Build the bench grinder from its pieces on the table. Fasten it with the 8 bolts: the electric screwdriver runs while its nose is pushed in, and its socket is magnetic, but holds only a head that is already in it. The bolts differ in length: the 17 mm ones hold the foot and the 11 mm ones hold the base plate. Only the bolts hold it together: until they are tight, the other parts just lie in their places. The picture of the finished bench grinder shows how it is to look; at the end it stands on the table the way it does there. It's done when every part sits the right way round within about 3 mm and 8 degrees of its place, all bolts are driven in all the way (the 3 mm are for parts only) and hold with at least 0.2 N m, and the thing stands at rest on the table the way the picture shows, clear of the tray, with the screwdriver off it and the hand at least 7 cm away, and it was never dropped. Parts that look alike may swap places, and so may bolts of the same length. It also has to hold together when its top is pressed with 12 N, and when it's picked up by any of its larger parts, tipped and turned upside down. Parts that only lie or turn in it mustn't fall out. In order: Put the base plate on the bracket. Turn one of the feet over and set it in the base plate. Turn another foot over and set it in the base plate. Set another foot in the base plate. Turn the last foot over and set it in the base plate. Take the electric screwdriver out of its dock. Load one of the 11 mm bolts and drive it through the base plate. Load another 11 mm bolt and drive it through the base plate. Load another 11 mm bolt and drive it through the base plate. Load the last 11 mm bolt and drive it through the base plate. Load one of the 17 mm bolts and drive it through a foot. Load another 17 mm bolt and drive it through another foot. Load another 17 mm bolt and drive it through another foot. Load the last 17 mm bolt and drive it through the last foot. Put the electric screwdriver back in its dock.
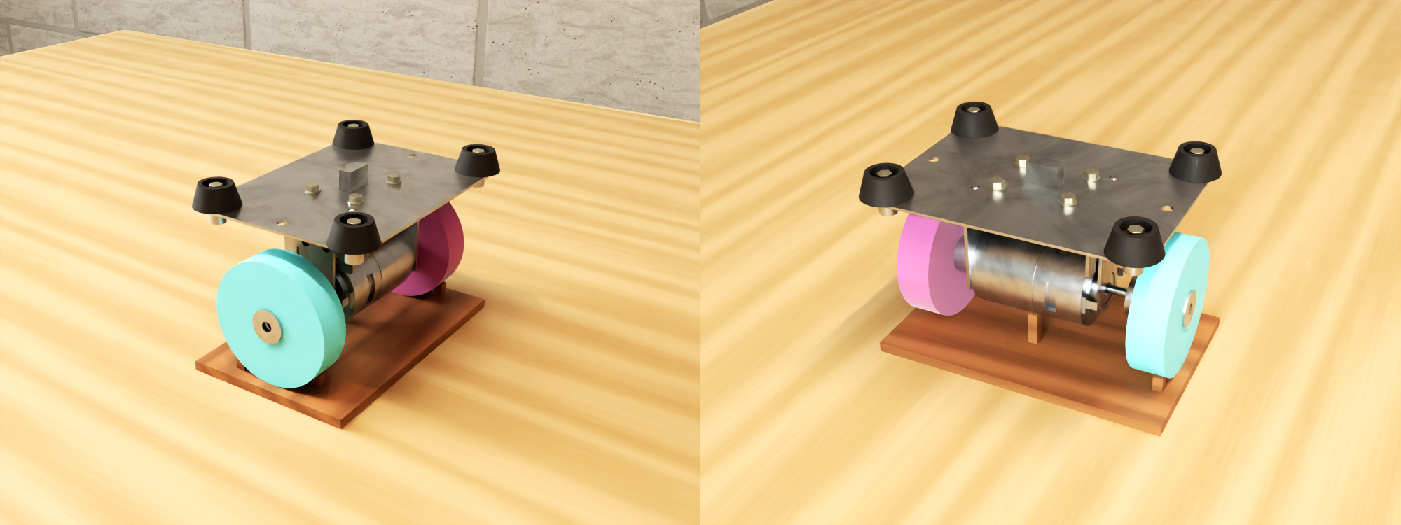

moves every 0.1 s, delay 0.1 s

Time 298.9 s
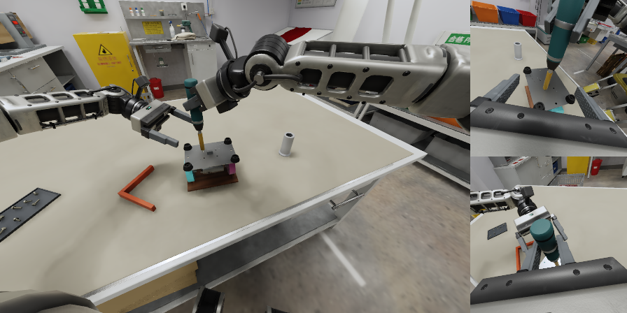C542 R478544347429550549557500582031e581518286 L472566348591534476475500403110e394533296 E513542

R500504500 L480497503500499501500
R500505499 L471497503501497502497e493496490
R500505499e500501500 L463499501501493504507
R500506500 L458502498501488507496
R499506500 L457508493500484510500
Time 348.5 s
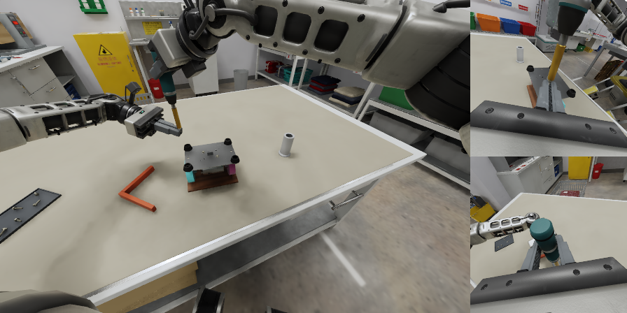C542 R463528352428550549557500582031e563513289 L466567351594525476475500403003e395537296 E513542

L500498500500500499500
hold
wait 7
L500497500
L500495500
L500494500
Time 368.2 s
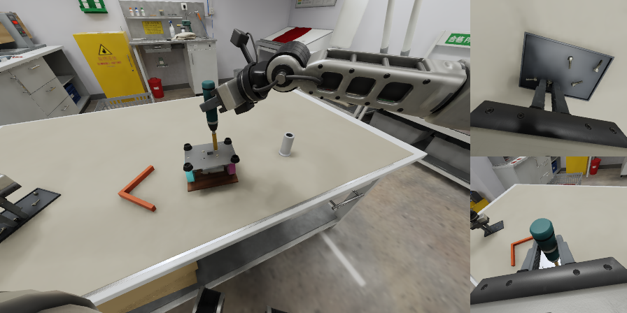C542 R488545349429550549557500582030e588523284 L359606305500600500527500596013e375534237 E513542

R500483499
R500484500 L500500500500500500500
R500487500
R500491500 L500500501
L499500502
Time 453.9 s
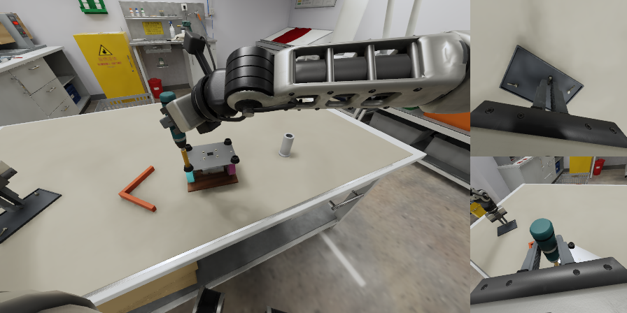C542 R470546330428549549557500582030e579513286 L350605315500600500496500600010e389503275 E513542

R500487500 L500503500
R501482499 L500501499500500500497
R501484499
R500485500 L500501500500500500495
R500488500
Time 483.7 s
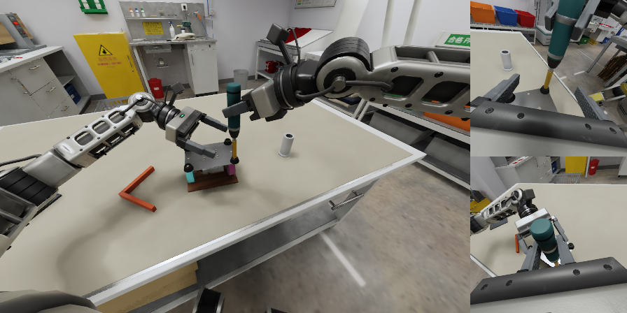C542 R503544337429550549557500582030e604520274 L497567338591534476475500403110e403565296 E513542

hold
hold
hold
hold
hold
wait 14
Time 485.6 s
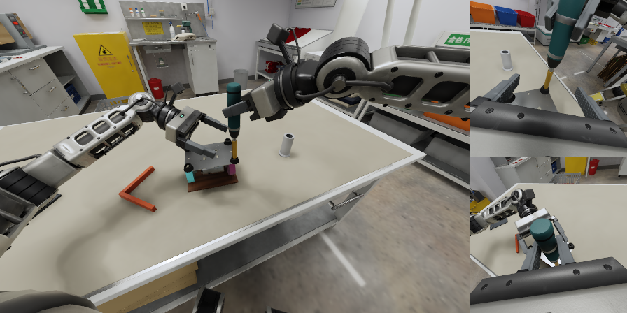C542 R503544337429550549557500582030e604520274 L497567338591534476475500403110e403565296 E513542

hold
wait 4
L497499501
L492498502
L483497503
R501501500 L474497504
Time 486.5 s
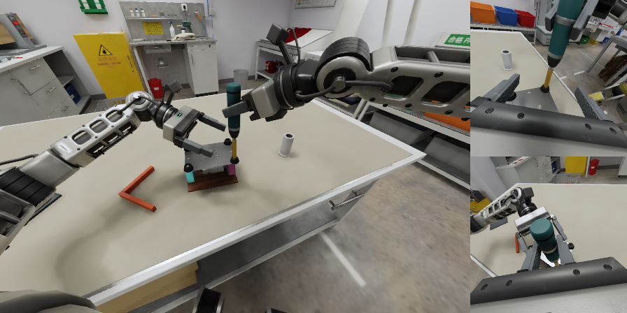C542 R503544337429550549557500582030e604520274 L494566338591534476475500403110e402564296 E513542

L465498504501501503497
L458501501501501505500
R501501500 L453506498502502508496
L451511496502502510500
R502501500 L452514495503502512496
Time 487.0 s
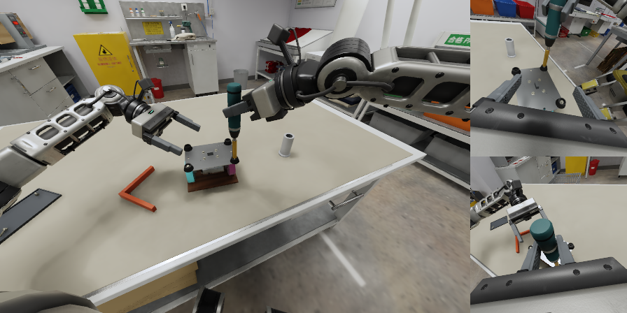C542 R503544337428549549557500582030e604520273 L473567339587543476473500404103e394559290 E513542

R501502500 L452515493503503513500
R500504500 L453514492503503513495
R499506500 L453514493503502513500
R499507500 L453514493504502513496
L453513493504503512500
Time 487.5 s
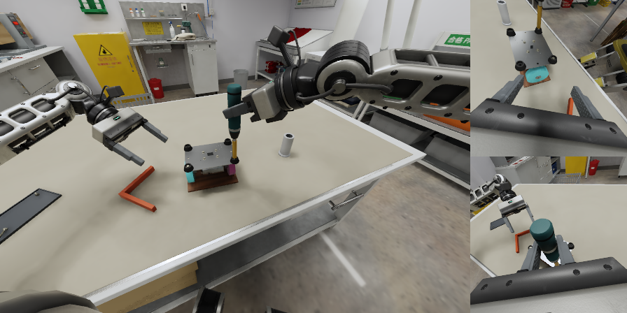C542 R503545337428549549557500582030e604520274 L447574337574563476470500405090e386550282 E513542

L452513493504503512496
R499505501 L451514493503503513500
L451514493503502513496
L451514494504502513500
R500505500 L450513494504503513495
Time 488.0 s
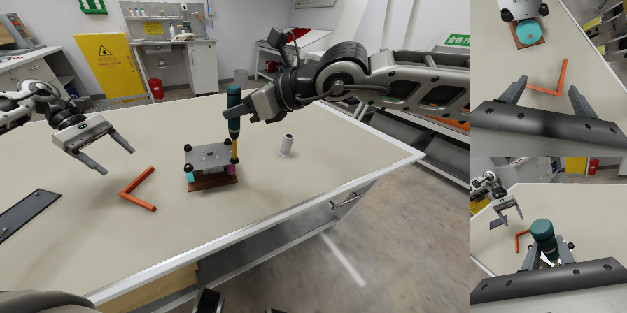C542 R503545337428550549557500582030e604521274 L421582334557580479465500406082e381541274 E513542

L449513494504503512500
L449513494504502512496
L450513495505502513500
L451513496505502513496
R500505500 L451513496504502512500
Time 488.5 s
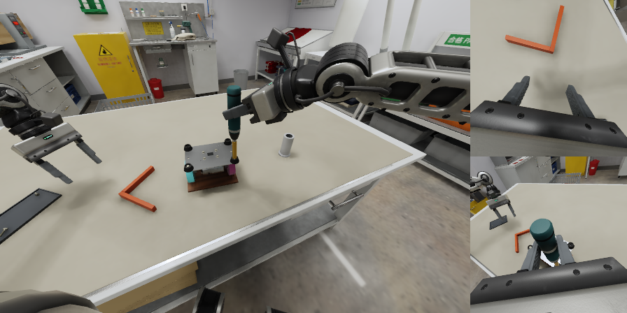C542 R503545337428549549557500582030e604521274 L394588331536592485461500408069e378533268 E513542

L451513495505503512496
R500505501 L451513495505503513500
R500505501 L450511495505502513495
L449511495505502512500
R499505501 L452510495505502511497
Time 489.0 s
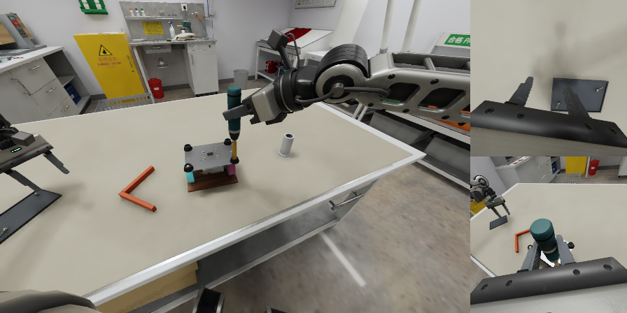C542 R503546337428549549557500582030e604521274 L367595329515599493457500410060e378528265 E513542

L458510496505502510500
R500505501 L468508497504501508500
L479505497502501506500
L488503498501501504500
R500505500
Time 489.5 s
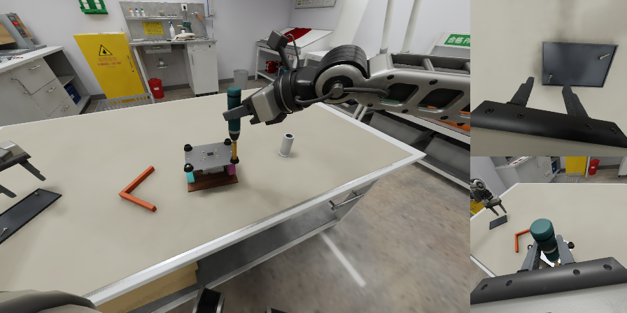C542 R503546337428549549557500582030e604521274 L349599328501600500454500411057e377526264 E513542

L499501500500500500503
hold
hold
R500505501 L501500501500500500496
hold
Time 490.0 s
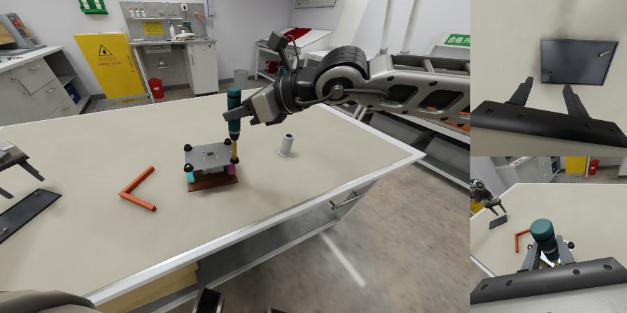C542 R503546337428549549557500582030e604521274 L349599328500600500454500411060e377526264 E513542

R500505500
hold
hold
hold
R500505501
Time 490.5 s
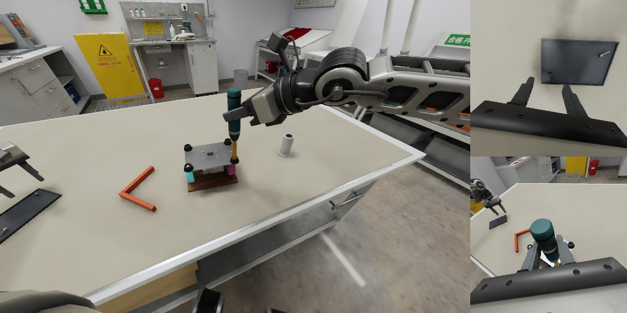C542 R503546337428549549556500583030e604521274 L349599328500600500454500411056e377526264 E513542

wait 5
R500505501
hold
hold
hold
hold
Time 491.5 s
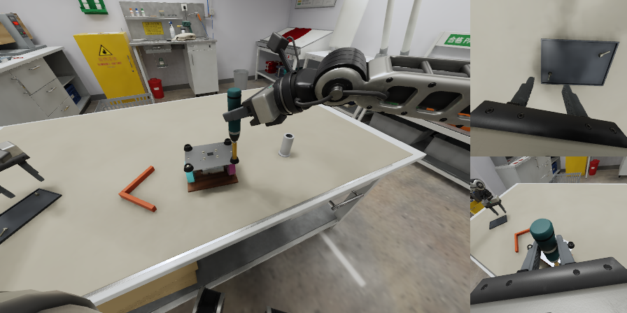C542 R503546337428549549557500582030e604522274 L349599328500600500454500411056e377526264 E513542

hold
hold
hold
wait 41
L501503500500500500480
R499504501 L503507499
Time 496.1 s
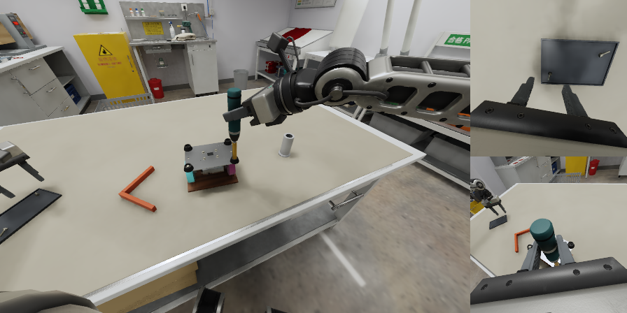C542 R503546337428549549557500582030e604522274 L349599328500600500454500411051e377526264 E513542

R499502501 L506511497500499500477
R500500500 L507513497
R500497500 L505513497
R500495500 L502510499
R499492500 L501506500
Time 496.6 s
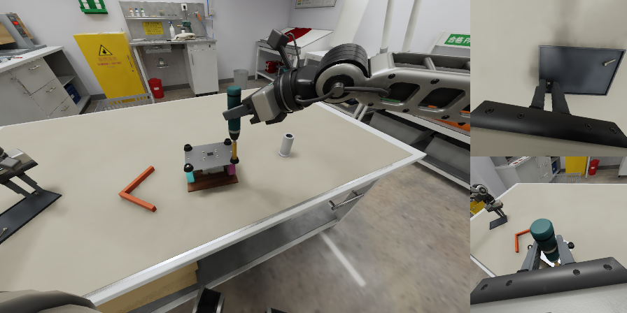C542 R503545337428549549557500582030e604521274 L351605326500600500455500411014e377525263 E513542

R500486499 L500502499
R500481499 L500500499500500500486
R500484500
R500486500
R500488500
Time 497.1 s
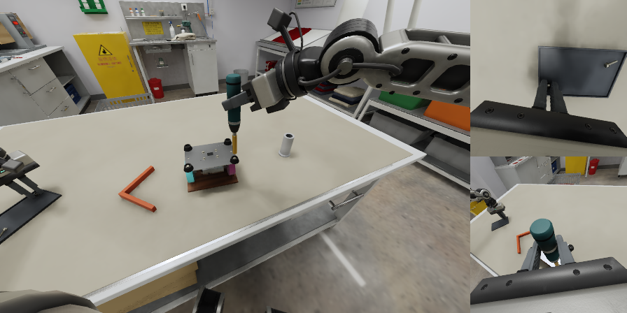C542 R502539337429550549557500582030e603518273 L352606326500600500455500411008e377525263 E513542

R500493500 L501500499
R500497500 L502501497
L502500496
L501500497
L501500499500500500508
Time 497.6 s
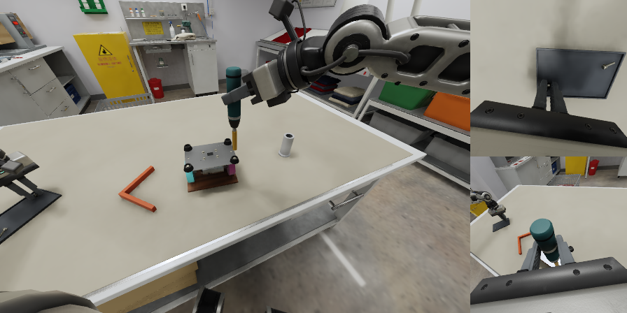C542 R503536337429550549557500582030e603517273 L352606325500600500455500411008e377524263 E513542

hold
L500499500500500500515
L500498500500500500504
L499494501500500500510
L497488502
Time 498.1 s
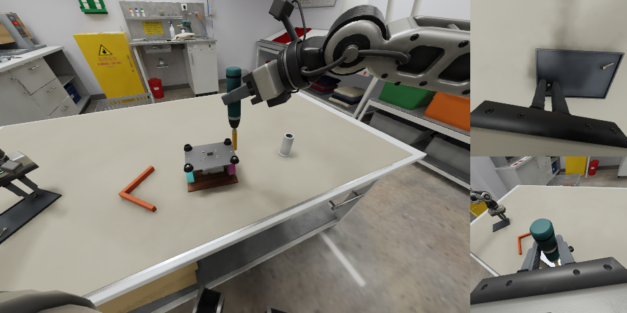C542 R503536337429550549557500582030e603517273 L352605325500600500455500411013e377524262 E513542

L495485503500500500535
L494486503
L495491502
L498496500
L500499500
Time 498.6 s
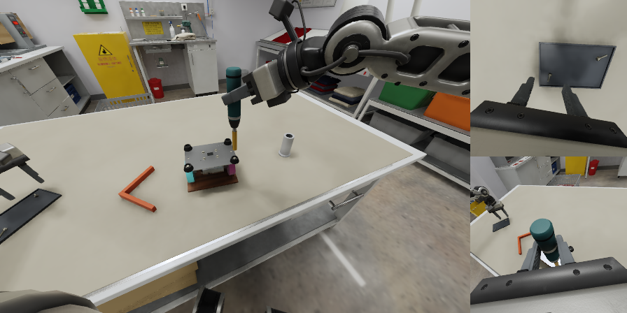C542 R503536337429550549557500582030e603517273 L350599326500600500455500411056e378523263 E513542

hold
hold
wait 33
L500500500500500500478
L499504500
L499509500500501500472
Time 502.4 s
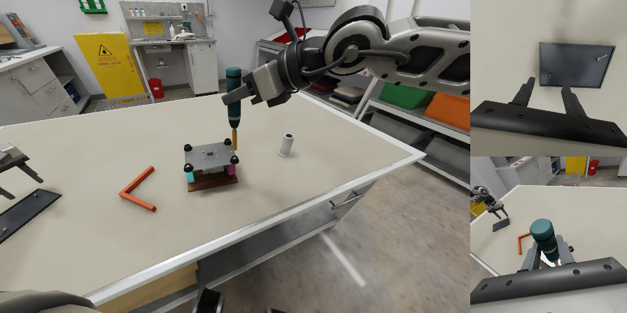C542 R503537337429550549557500582030e603517273 L350599326500600500455500411038e378523263 E513542

L499514500
L499515500
L500512500
L500509500
L500506501
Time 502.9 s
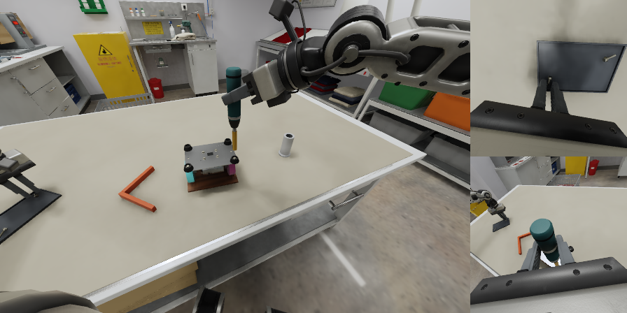C542 R503537337429550549557500582030e603517273 L350605326500600500454500411010e377526264 E513542

L499503500
hold
hold
L500500500500500500497
hold
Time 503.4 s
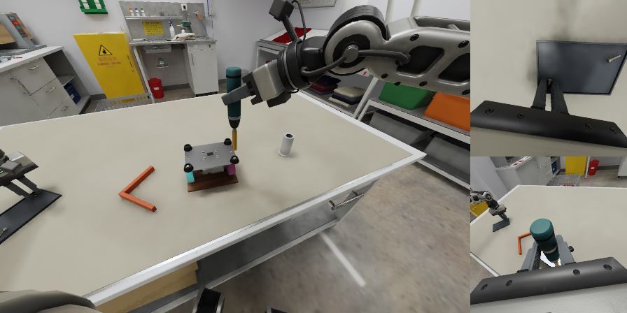C542 R503536337429550549557500582030e603517273 L349607326500600500454500411010e377527264 E513542

L500500500500500500495
hold
hold
hold
hold
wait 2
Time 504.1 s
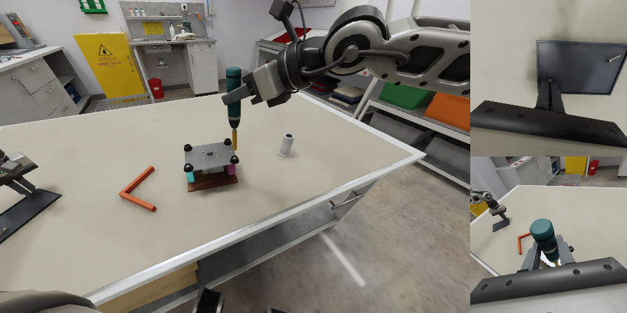C542 R503537337429550549557500582030e603517273 L349607326500600500454500411003e377527264 E513542

hold
L500499500
L500498500
L500493500
L500485500
L500481500
L500482499e499495494
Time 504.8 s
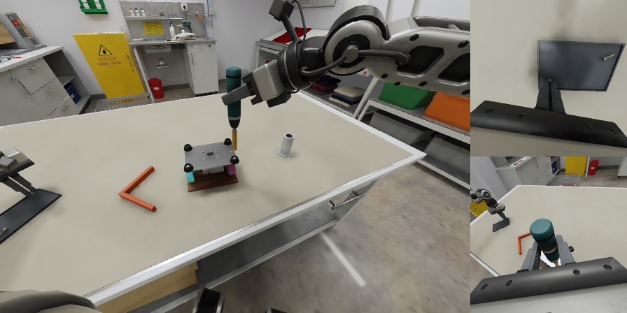C542 R503537337429550549557500582030e603517273 L349603326500600500454500411003e377526264 E513542

L500487500
L500494500
hold
hold
hold
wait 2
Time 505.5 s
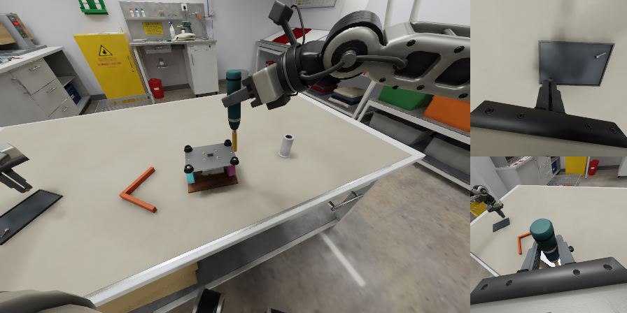C542 R503538337429550549557500582030e603518273 L349599326500600500454500411003e377525262 E513542

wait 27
R498499500 L502499500
R493498502 L507497502501499497500
R486497504 L515494505501498494500
R476494508 L525491510501496490500
R466491512 L536488514501495486500
R460489515 L543486516500494483500
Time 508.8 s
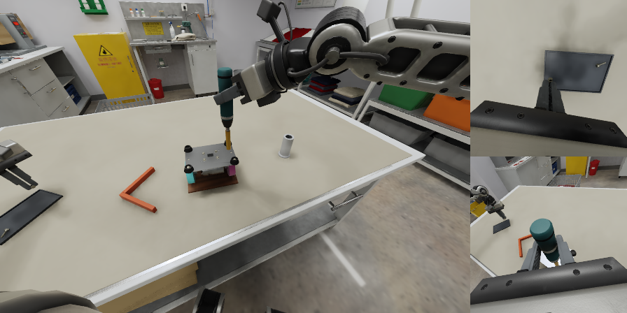C542 R497537339429550549557500582030e598516277 L356597328508600501457504410003e377526262 E513542

R458489515 L548485516500493481500
R456489515 L550484517499494480500
R456489514 L549484517499495480500
R459490513 L549484516498495480500
R466492511 L551484515497495481500
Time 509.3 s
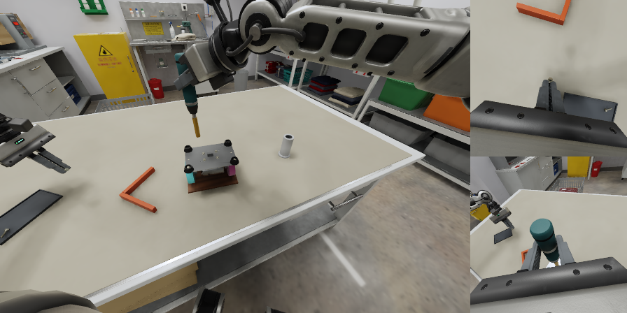C542 R474531348429550549557500582030e576513287 L381589336540591502471515406003e378531266 E513542

R477494508 L551486514496497481500
R487496505 L550487514496498480500
R494498503 L550488514496498480500
L550489513495499481500
L550489514494500481500
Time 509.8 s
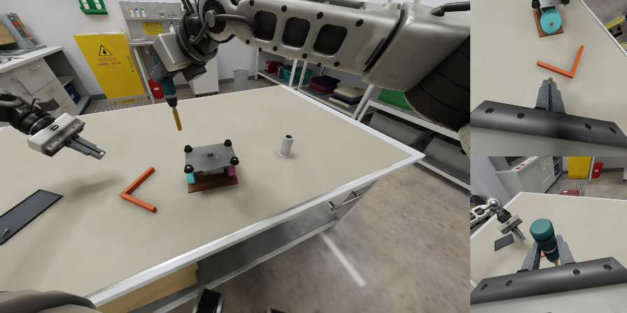C542 R463529352429550549557500582030e563513289 L408582343570572498482515403003e380539272 E513542

L550490514494501481500
L550491513493502481500
L550490512493503481500
L551491511492505482500
L550492510492505483500e522520525
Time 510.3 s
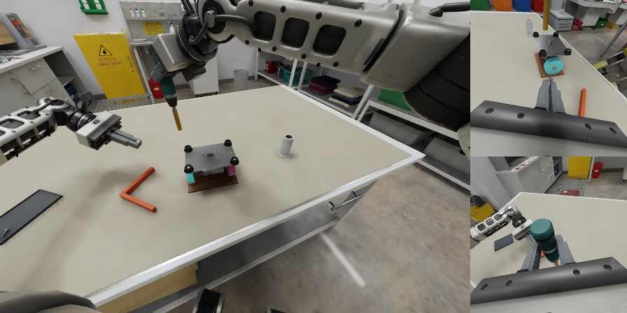C542 R463529352429550549557500582030e563513289 L435576349590543488483508402003e387551283 E513542

L546493508493505485500
L541493506495504488500
L535495502496503492500
L528496498498502495500
L521497496
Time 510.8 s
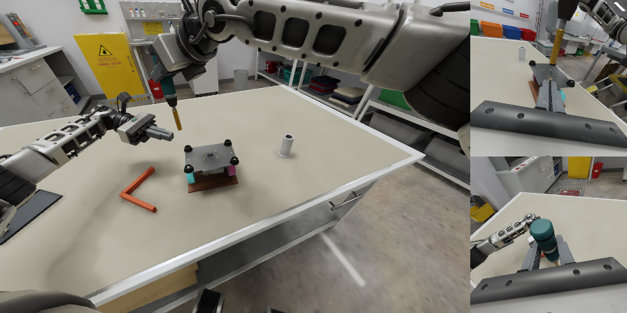C542 R463529352429550549557500582030e563513289 L459572352595518476476500403003e398560293 E513542

L515497496
L509497497
L504498499
L502498500
hold
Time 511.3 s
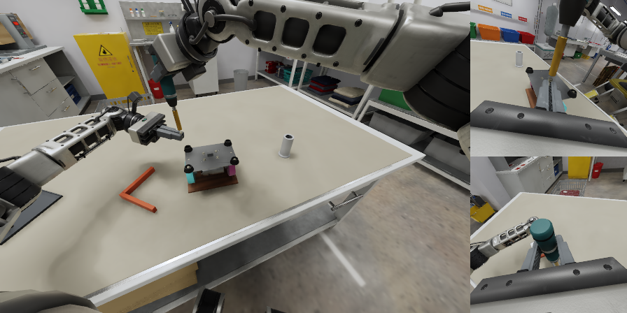C542 R463529352429550549557500582030e563513289 L466571350596516475475500403003e399562293 E513542

L500499499
hold
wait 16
L500499500
L499498500
L499497499
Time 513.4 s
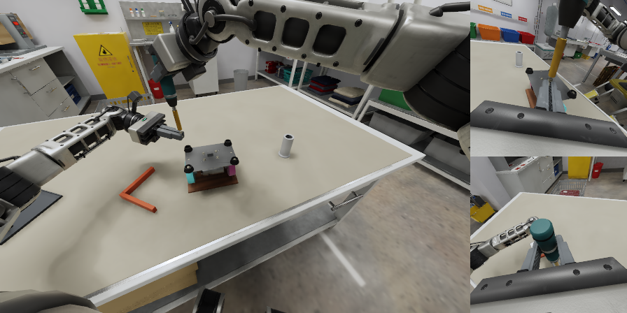C542 R463529352429550549557500582030e563513289 L466571350596516475475500403003e398561293 E513542

L500497500
L500497500
L500497500
L500497500
L501497500
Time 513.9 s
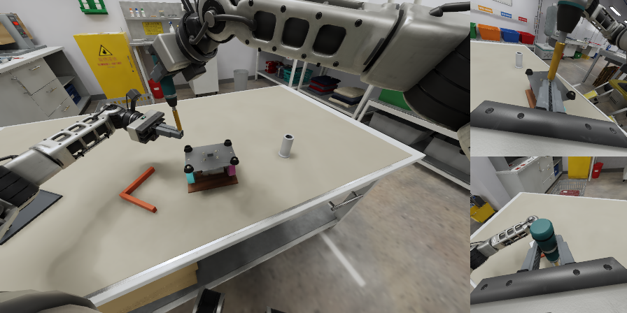C542 R463529352429550549557500582030e563513289 L466569350596516475475500403003e398561293 E513542

hold
L500498500
hold
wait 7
L500498500
L500497500
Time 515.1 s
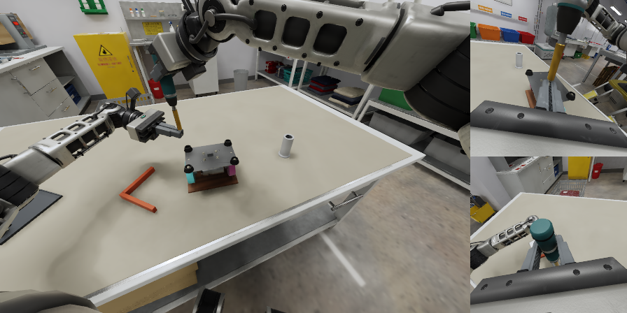C542 R463529352429550549557500582030e563513289 L466568350596516475475500403003e398561293 E513542

L500495500
L500495499
L500495499
R500502500
L500497499
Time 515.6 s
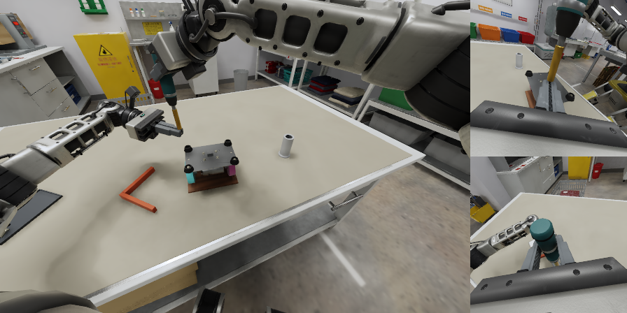C542 R463529352428550549557500582030e563513289 L466567350596517476475500403003e398560293 E513542

hold
hold
hold
hold
hold
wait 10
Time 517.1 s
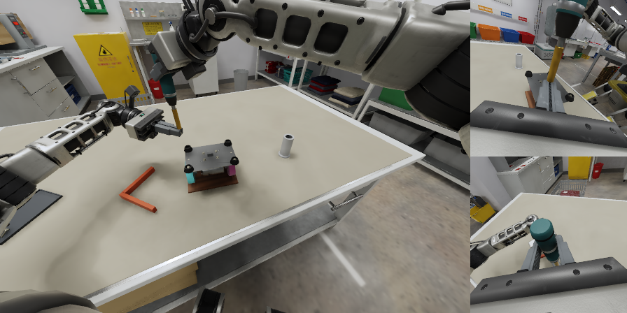C542 R463528352428550549557501582030e563513289 L466567350596516475475500403002e398560293 E513542

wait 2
L500499500500500499515
L500501500500500499507
L500502500500500500517
L500505500
L499504500499500500517
L497503501
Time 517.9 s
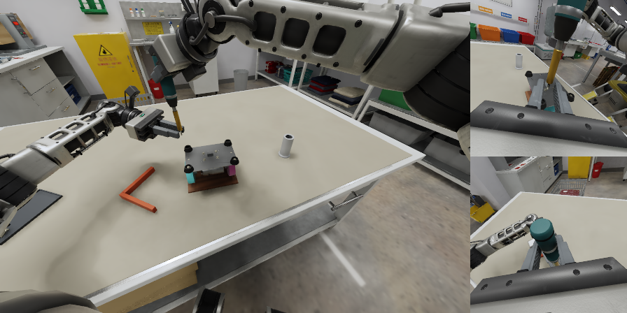C542 R463529352429550549557500582030e563513289 L466567350596516475475501403021e398560293 E513542

L495501502500500501532
R501500500 L492500502
R501502500 L491500502501500503517
R502504500 L492500502501500505500
R503505500 L493500503501500507511
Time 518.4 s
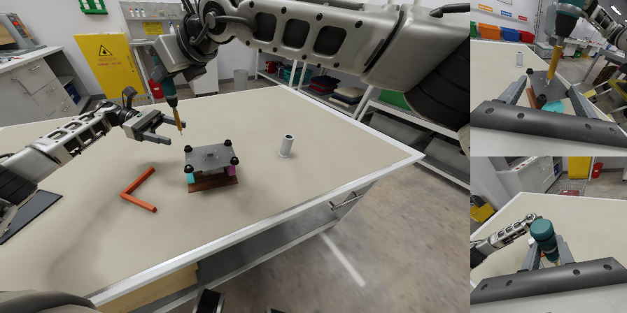C542 R463530352429550549557500582030e564514289 L463568351595518475475500403085e398560293 E513542

R503506501 L493500503502500507500
R503506501 L494499502502500507510
R503506500 L494499502501500507500
R503508500 L495500502501500506504
R502512500e503501500 L497500501501500504500
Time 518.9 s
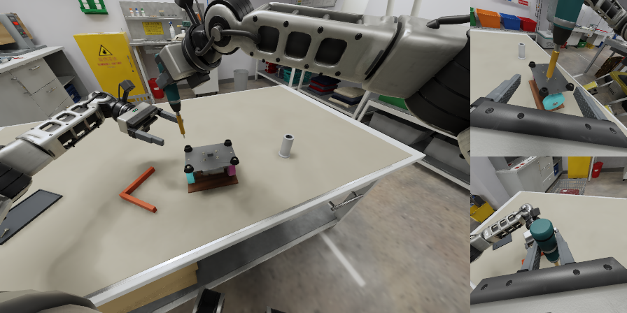C542 R465533353429550549557500582030e565515289 L460568353592530476475500403106e397556295 E513542

R501513500 L498500500
R500512500
R500511500
R500507500
R500503499
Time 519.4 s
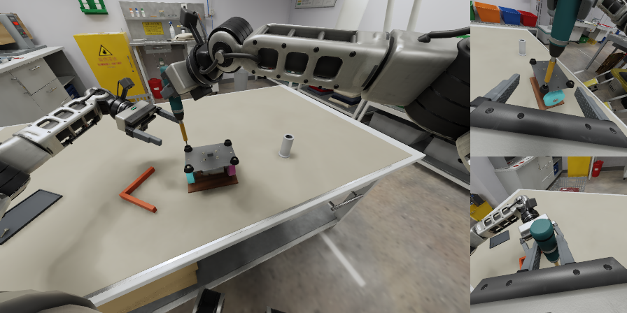C542 R465540353429550549557500582030e566517289 L459568353591534476475500403110e397555295 E513542

hold
hold
hold
hold
hold
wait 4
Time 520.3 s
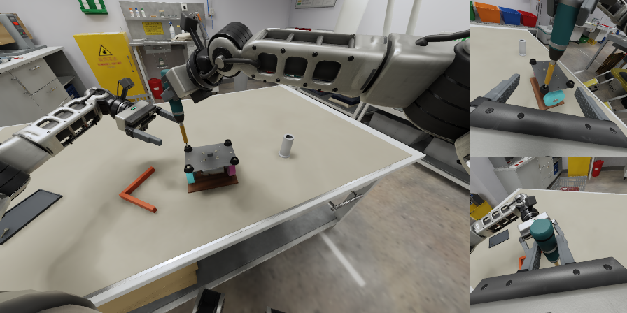C542 R465541353429550549557500582030e566517290 L459568353591534476475500403110e397555295 E513542

hold
hold
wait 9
R501500500
R501501500
R501502500
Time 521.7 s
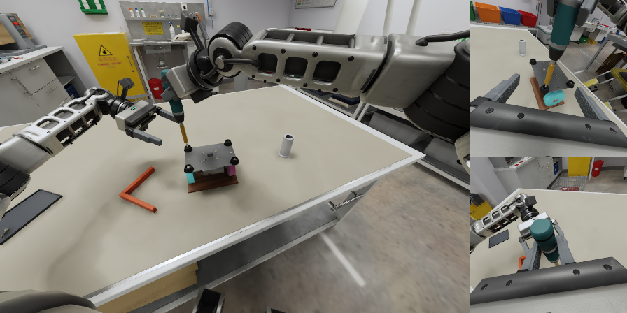C542 R465541353429550549557500582030e567517290 L459568353591534476475500403110e397555295 E513542

R501502500
R501502501
R500502500
hold
R500501499
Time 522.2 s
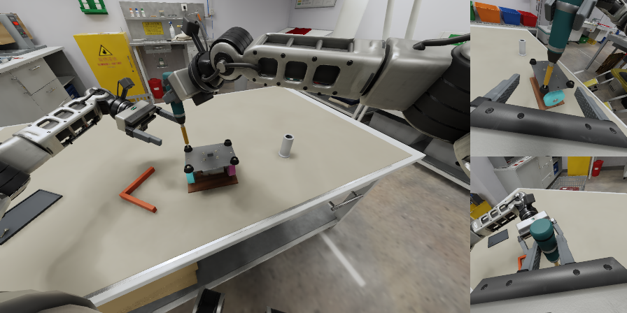C542 R465542353429550549557500582030e567518290 L459568353591534476475500403110e397555295 E513542

R500501500
R501501500
hold
hold
hold
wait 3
